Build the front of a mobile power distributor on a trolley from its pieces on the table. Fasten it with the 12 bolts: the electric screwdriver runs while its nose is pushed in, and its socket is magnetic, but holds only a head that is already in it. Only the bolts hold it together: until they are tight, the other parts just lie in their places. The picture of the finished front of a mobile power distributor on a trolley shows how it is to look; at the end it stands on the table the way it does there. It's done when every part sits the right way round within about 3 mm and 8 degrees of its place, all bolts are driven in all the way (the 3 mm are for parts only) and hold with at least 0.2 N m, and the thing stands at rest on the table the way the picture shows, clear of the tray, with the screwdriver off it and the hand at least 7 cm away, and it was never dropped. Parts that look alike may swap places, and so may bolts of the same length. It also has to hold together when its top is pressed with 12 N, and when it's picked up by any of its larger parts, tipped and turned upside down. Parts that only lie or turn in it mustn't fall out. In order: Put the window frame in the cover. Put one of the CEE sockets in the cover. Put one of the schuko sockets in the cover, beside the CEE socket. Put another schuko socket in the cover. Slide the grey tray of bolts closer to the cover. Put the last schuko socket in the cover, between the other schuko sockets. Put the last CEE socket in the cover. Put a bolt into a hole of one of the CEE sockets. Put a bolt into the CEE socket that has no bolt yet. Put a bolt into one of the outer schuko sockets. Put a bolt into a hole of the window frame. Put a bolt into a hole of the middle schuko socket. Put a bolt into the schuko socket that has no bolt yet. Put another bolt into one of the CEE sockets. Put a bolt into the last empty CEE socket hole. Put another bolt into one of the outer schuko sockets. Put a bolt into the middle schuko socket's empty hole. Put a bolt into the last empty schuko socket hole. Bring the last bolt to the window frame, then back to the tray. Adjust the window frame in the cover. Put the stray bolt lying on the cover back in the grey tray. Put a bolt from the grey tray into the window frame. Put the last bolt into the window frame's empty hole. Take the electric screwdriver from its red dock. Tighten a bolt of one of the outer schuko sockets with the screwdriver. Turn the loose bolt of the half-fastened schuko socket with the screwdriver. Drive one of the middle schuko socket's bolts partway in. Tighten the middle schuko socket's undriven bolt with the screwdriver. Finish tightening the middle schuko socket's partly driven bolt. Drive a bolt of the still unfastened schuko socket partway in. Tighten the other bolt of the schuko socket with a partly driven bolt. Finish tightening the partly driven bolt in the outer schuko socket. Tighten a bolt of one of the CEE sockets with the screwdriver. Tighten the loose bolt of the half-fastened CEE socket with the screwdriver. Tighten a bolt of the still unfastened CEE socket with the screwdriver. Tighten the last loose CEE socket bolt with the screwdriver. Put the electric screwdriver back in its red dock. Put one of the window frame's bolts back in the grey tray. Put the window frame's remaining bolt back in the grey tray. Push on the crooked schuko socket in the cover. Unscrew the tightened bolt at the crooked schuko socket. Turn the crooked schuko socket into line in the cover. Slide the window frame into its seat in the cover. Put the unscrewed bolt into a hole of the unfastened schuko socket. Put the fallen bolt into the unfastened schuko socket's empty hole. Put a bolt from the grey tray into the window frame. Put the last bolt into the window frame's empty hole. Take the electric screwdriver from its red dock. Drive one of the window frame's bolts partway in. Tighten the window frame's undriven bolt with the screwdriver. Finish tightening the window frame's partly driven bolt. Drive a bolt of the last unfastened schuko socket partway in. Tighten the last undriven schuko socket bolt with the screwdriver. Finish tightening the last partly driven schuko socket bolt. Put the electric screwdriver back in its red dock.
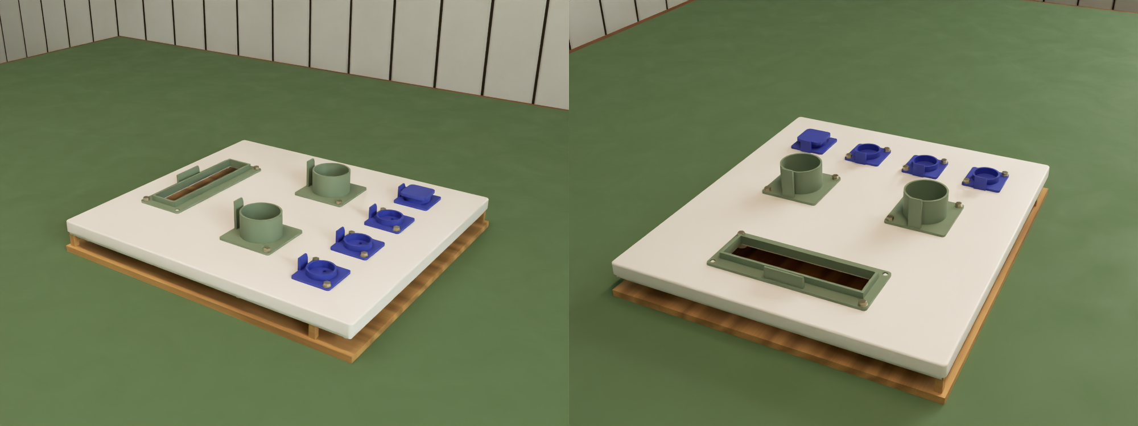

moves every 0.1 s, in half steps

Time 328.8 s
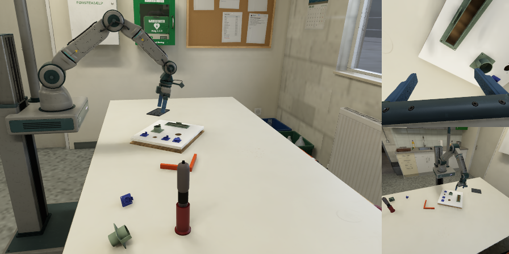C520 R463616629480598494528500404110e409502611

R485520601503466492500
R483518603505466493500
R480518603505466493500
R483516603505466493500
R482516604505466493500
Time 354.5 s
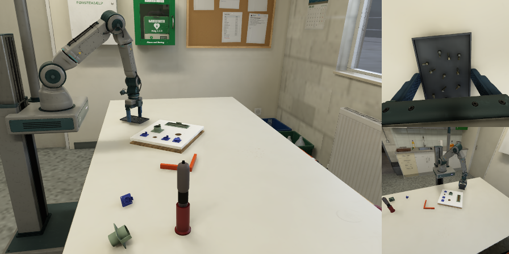C520 R418641655501600500541500591096e407503620

R475496458500464500500
R477500464499470501500
R481500471500476500500
R485502478500482500500
R488502484500486500500
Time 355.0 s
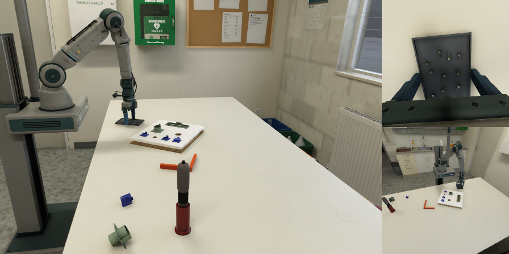C520 R413642647501600500519500598096e406501618

R493502490500492500500
R496502496500496500500
R497502500
R500500500
R500498500
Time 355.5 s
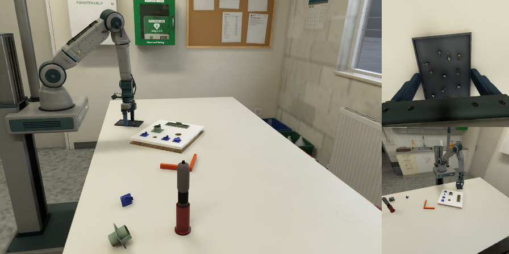C520 R413644647501600500516500599096e406502620

R500498500
hold
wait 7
R500504500500500500514
hold
hold
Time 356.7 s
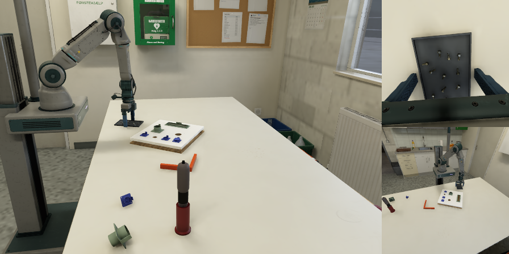C520 R413644647501600500516500599110e406502620

hold
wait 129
R500500500
R500496500
R501488499
R503480494500504500500
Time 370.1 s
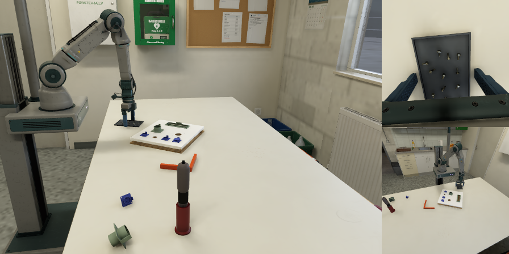C520 R413643647501600499516500599110e406501619

R512474483500514500500
R522470468500526500500
R535472449500540500500
R544476430500552500500
R547482416500562500500
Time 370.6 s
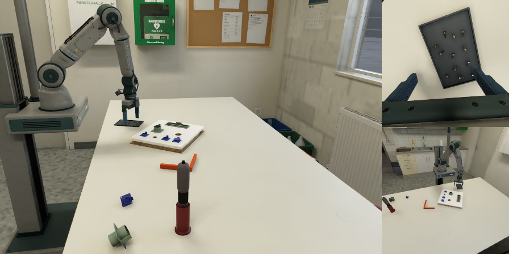C520 R418637639501600499537500593110e406496608

R549482409500568500500
R545482404500570500500
R539484401500570500500
R532486399500570500500
R528484401500570500500
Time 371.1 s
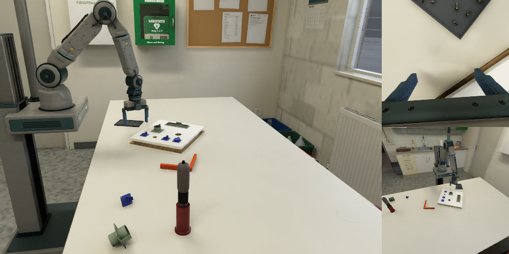C520 R431632612500600499587500548110e406492590

R524484399500568500500
R518486396500568500500
R514486394500570500500
R510484393500570500500
R503482391499568501500
